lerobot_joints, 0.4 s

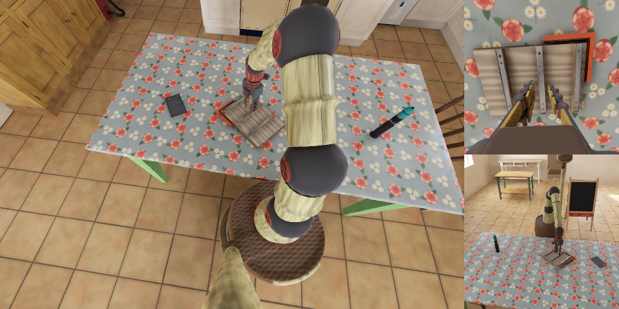R joints 12 18 33 89 0 41 -124, 592 -113 843, 1 0 -100, 93 38 1, 30. Torso joints 154. Base. Camera 35 171 1623, 38 -13 -92, -31 -95 0
{"j1.pos": 11.5, "j2.pos": 17.6, "j3.pos": 32.9, "j4.pos": 88.7, "j5.pos": 0.3, "j6.pos": 40.7, "j7.pos": -123.6, "grip.pos": 23, "t1.pos": 154.5, "forward.pos": 0.0, "left.pos": 0.0, "turn_left.pos": 0.0}

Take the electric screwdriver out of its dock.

{"j1.pos": 12.0, "j2.pos": 15.5, "j3.pos": 32.6, "j4.pos": 90.1, "j5.pos": 0.1, "j6.pos": 41.7, "j7.pos": -104.5, "grip.pos": 15, "t1.pos": 154.5, "forward.pos": -0.1, "left.pos": -0.1, "turn_left.pos": 0.0}
